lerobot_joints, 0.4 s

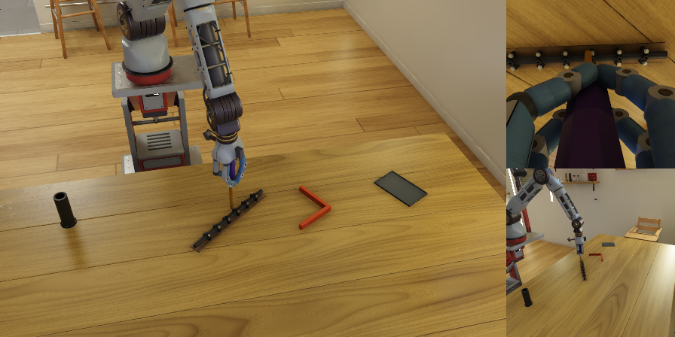R joints -19 45 107 6 28 -113, 714 191 155, -2 5 -100, -61 79 5, 0, tips 21 -1 143, 18 9 146, -18 5 143, -18 -6 145. Torso joints 531. Base. Camera 1806 4 1125, -74 17 -64, 22 98 1
{"j1.pos": -19.5, "j2.pos": 45.3, "j3.pos": 106.9, "j4.pos": 5.8, "j5.pos": 28.1, "j6.pos": -113.4, "grip.pos": 0, "thumb_x.pos": 21.1, "thumb_y.pos": -0.7, "thumb_z.pos": 142.8, "index_x.pos": 18.4, "index_y.pos": 9.3, "index_z.pos": 145.9, "middle_x.pos": -18.4, "middle_y.pos": 4.8, "middle_z.pos": 143.5, "ring_x.pos": -18.4, "ring_y.pos": -6.2, "ring_z.pos": 145.2, "t1.pos": 530.6, "forward.pos": 0.0, "left.pos": 0.0, "turn_left.pos": 0.0}

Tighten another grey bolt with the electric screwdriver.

{"j1.pos": -20.2, "j2.pos": 45.3, "j3.pos": 107.1, "j4.pos": 5.9, "j5.pos": 27.9, "j6.pos": -112.8, "grip.pos": 0, "thumb_x.pos": 18.1, "thumb_y.pos": 18.1, "thumb_z.pos": 130.8, "index_x.pos": 19.4, "index_y.pos": -27.7, "index_z.pos": 120.9, "middle_x.pos": -17.4, "middle_y.pos": -23.3, "middle_z.pos": 124.5, "ring_x.pos": -18.4, "ring_y.pos": 27.8, "ring_z.pos": 121.2, "t1.pos": 530.6, "forward.pos": 0.0, "left.pos": 0.0, "turn_left.pos": 0.0}
